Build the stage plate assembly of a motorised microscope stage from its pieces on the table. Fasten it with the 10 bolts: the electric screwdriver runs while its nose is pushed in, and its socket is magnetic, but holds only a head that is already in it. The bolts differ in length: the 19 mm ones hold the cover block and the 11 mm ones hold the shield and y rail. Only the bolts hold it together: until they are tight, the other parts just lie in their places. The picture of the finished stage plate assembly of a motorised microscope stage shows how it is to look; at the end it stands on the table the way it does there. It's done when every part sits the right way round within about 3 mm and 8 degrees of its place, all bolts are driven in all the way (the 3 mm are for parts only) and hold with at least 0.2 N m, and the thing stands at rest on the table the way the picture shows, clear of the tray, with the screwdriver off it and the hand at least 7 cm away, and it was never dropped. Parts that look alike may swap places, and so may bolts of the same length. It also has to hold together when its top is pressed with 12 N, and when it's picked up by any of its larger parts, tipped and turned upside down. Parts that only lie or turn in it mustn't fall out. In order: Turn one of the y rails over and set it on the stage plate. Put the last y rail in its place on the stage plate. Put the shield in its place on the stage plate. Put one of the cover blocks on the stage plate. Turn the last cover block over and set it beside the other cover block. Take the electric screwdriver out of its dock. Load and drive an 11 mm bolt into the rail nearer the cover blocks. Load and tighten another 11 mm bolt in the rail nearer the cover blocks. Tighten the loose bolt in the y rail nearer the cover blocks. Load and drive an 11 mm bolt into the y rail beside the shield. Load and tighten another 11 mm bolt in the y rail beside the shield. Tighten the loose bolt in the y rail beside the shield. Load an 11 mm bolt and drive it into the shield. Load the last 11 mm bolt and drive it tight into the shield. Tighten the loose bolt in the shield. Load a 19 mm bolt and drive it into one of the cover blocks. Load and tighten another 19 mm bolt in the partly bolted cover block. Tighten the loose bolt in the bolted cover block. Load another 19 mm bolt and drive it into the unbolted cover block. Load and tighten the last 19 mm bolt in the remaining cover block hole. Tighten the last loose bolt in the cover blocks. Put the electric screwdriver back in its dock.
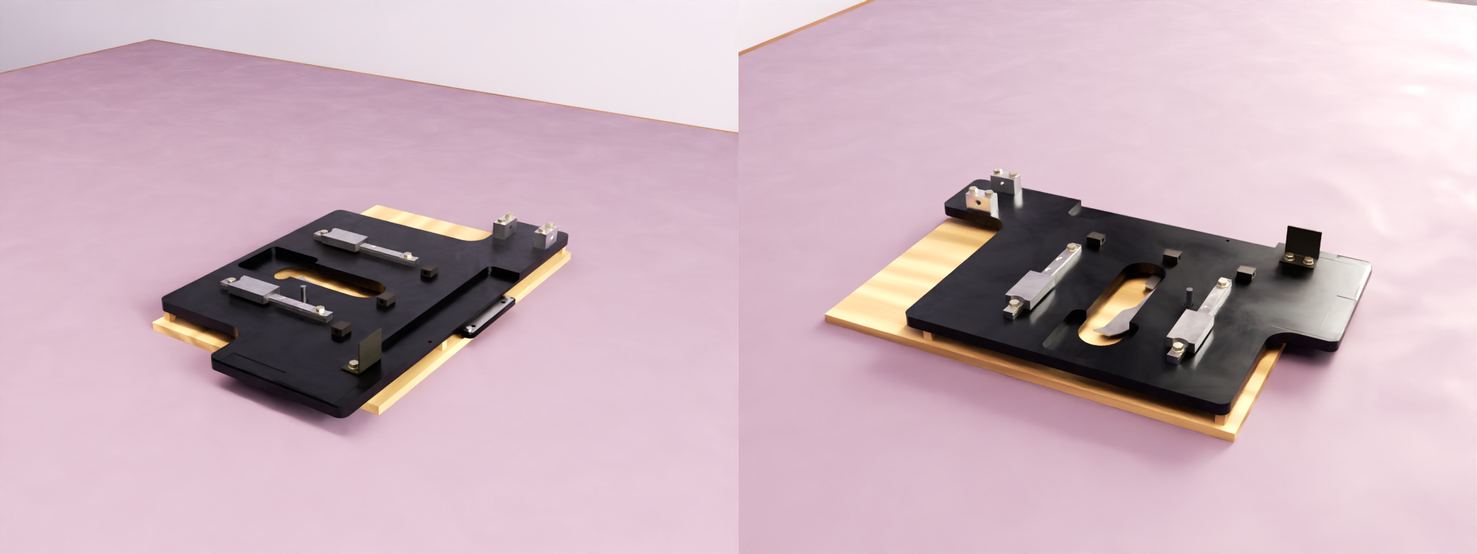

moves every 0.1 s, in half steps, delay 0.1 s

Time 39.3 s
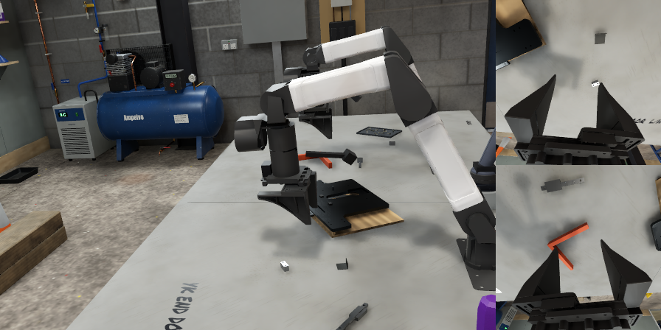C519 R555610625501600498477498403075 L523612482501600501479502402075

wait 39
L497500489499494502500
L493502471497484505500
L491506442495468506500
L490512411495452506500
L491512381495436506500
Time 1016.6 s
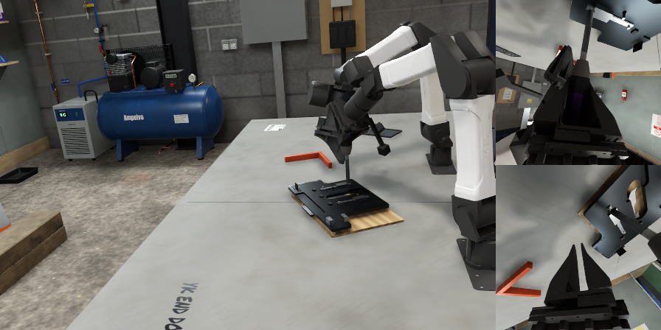C519 R558621587475594476469468410011 L559597571468559574411508455030

L527632429452500481500
L526634427452498479500
hold
L527630429
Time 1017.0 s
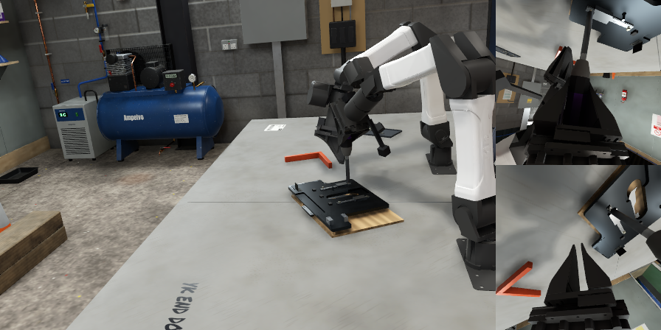C519 R558621587475594476469468410011 L559598571468559574411508455030

hold
hold
L526620434455500482500
L518576455471500488500
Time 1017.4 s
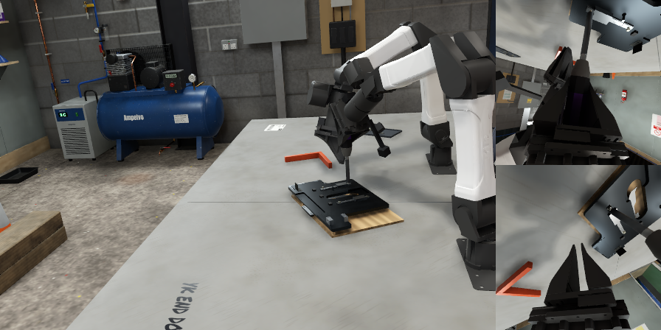C519 R558621587475594476469468410011 L559598571468559574411508455030

L509526481488500495500
L502486499502500501500
L496456514514500506500
L494454516514500506500
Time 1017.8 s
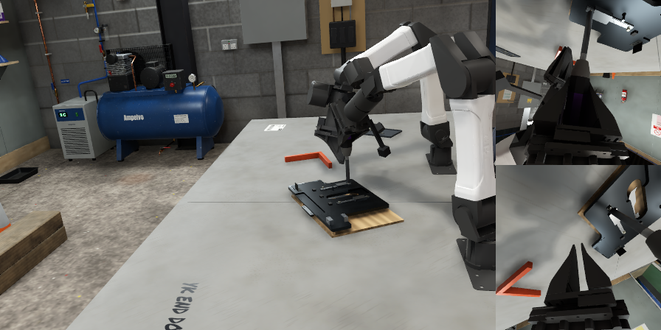C519 R558621587475594476469468410011 L559597571468559574411508455030

hold
hold
hold
L494460514
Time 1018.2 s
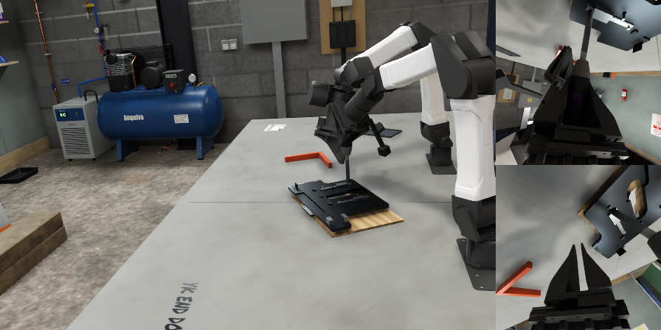C519 R558621587475594476469468410011 L559597571468558575411509455030

hold
hold
hold
hold
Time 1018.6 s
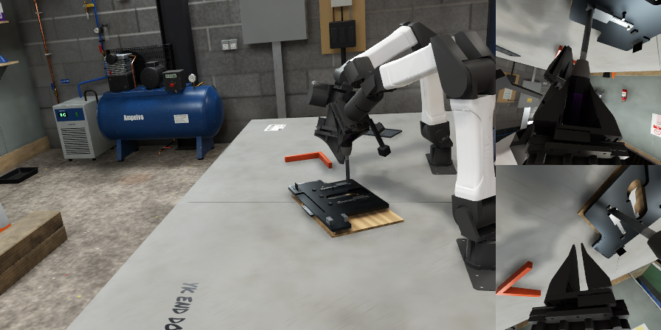C519 R557621587475594476469468410011 L559597571468558575411509455030

hold
hold
hold
hold
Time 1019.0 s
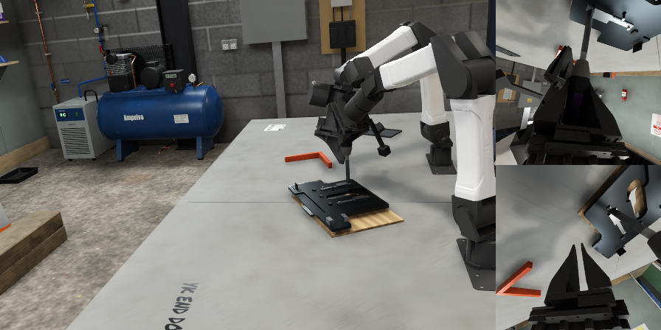C519 R557621587475594476469468410011 L559597571468558575411509455030

hold
hold
hold
hold
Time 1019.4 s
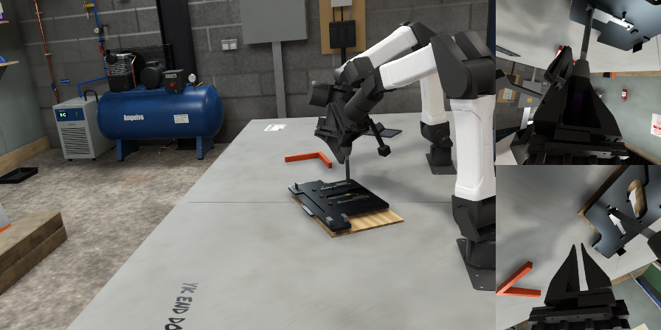C519 R557621587475594476469468410011 L559597571468558575411509455030

hold
hold
hold
hold
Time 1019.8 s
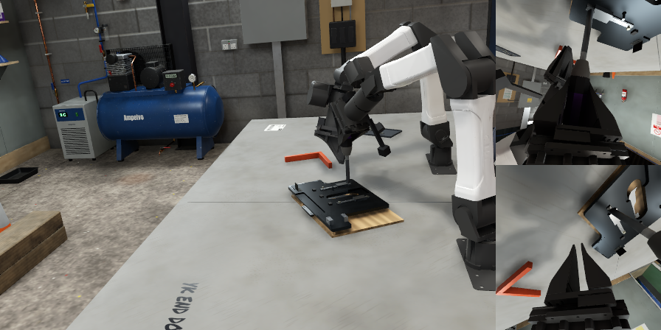C519 R557621587475594476469468410011 L559597571468558575411509455030

hold
hold
hold
hold
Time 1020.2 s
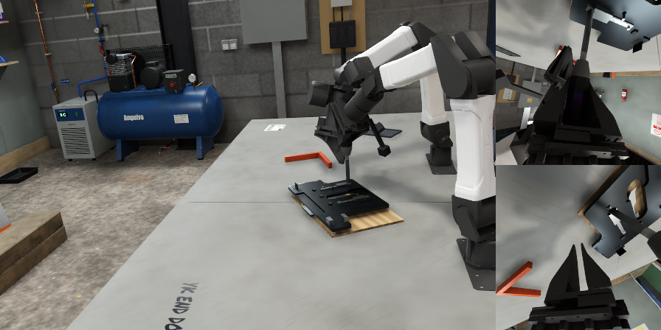C519 R557621587475594476469468410011 L559597571468558575411509455030

hold
hold
hold
hold
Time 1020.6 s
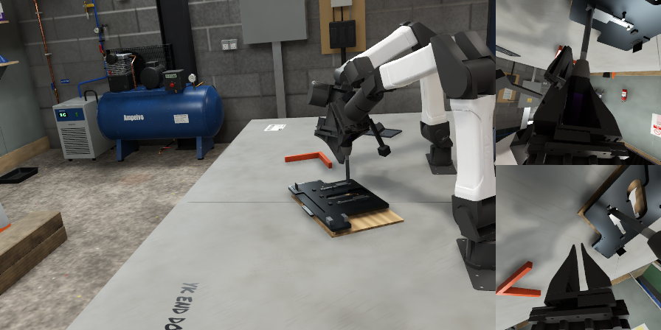C519 R557621587475594476469468410011 L559597571468558575411509455030

hold
hold
hold
hold
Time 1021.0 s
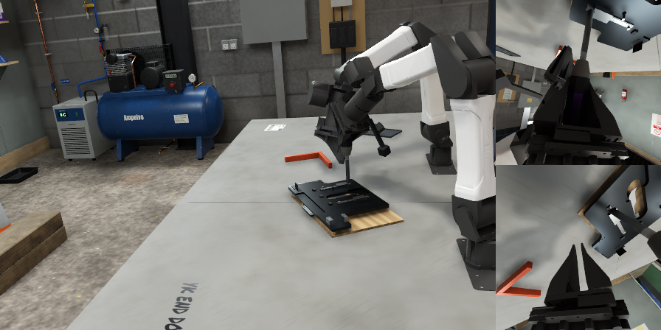C519 R557621587475594476469468410011 L559597571468558575411509455030

hold
hold
hold
hold
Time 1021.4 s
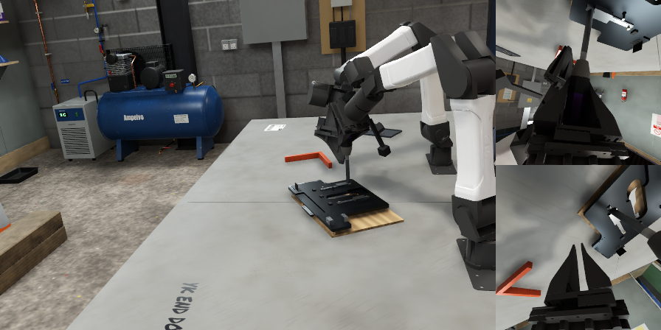C519 R557621587475594476469468410011 L559597571468558575411509455030

hold
hold
hold
hold
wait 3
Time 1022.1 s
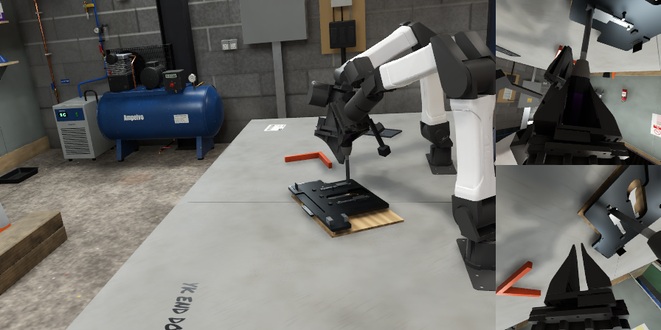C519 R557621587475594476469468410011 L559597571468558575411509455030

hold
hold
hold
hold
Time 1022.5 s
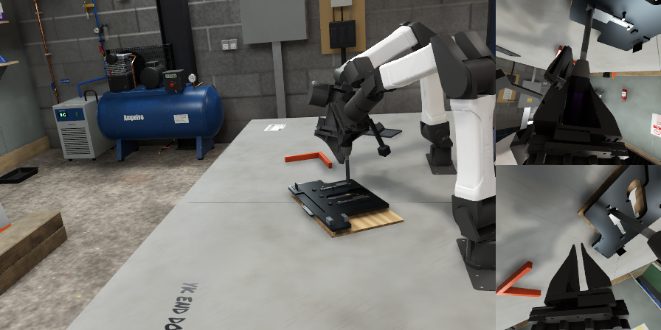C519 R557621587475594476469468410011 L559597571468558575411509455030

hold
hold
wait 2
L494462514
L497488505505500503500
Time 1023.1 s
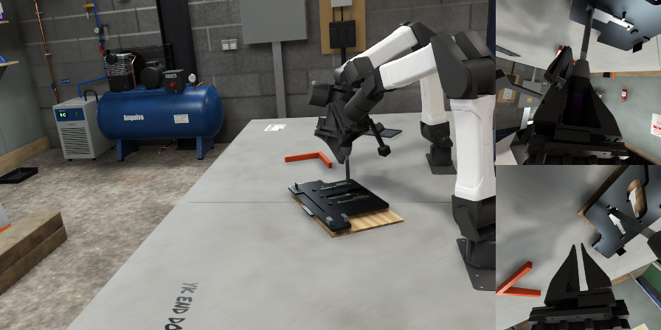C519 R557621587475594476469468410011 L559597571468558575411509455030

L503518495495500497500
L508556477481500493500
L517592459469500486500
L521616446459500483500
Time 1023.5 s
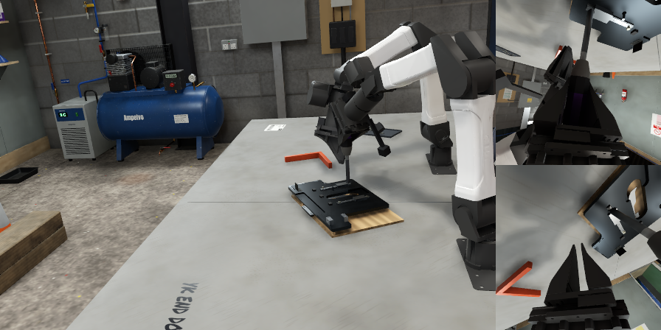C519 R557621587475594476469468410011 L559597571468558575411508455030

L528632435452500481500
L527636431452498479500
hold
L527630429452498481500
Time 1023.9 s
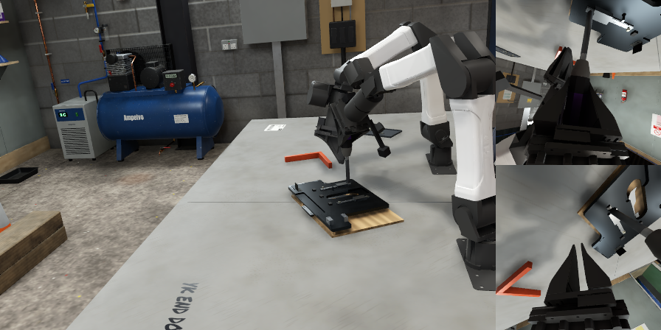C519 R557621587475594476469468410011 L559598571468559574411508455030

hold
L527628429
L526628427
hold
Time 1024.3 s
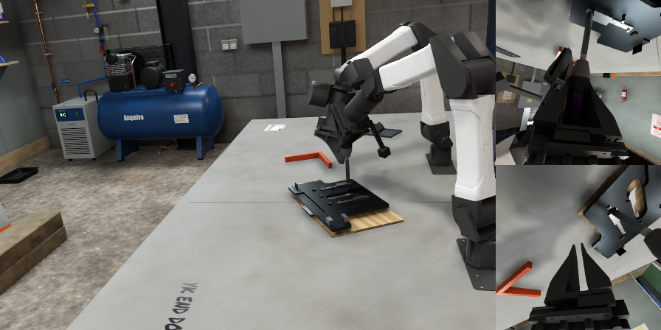C519 R557621587475594476469468410011 L559599571468559574411508455030

L527628429
L527628429
hold
hold
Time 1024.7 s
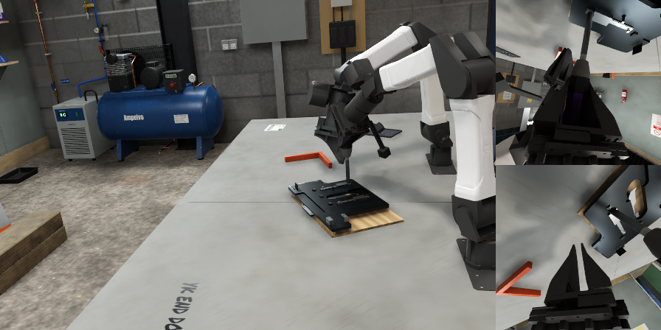C519 R557621587475594476469468410011 L559599571468559574411508455030

hold
hold
hold
hold
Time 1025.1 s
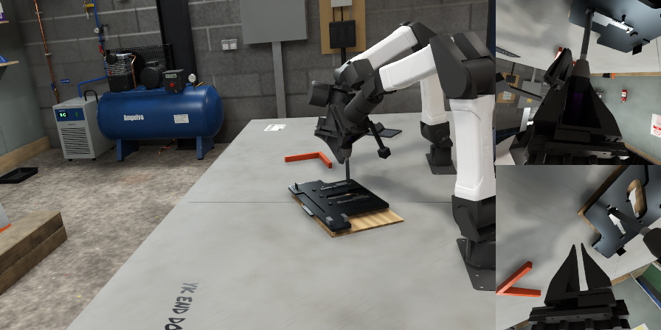C519 R557621587475594476469468410011 L559599571468559574411508455030

hold
hold
hold
hold
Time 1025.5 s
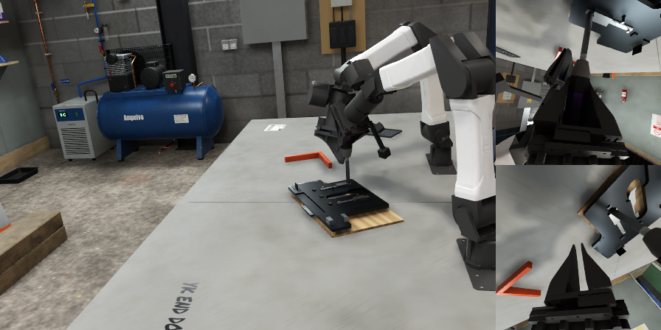C519 R557621587475594476469468410011 L559599571468559574411508455030

hold
hold
L525620432454500480500
L515576454469502488500
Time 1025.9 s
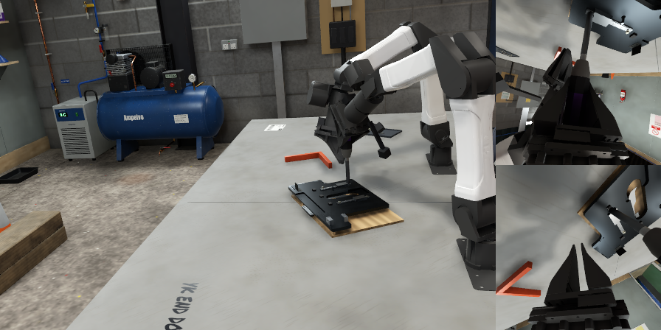C519 R557621587475594476469468410011 L559599570468559574412509454030

L504524478486502496500
L499482496501502502500
L493450511512502507500
L492448515515502508500
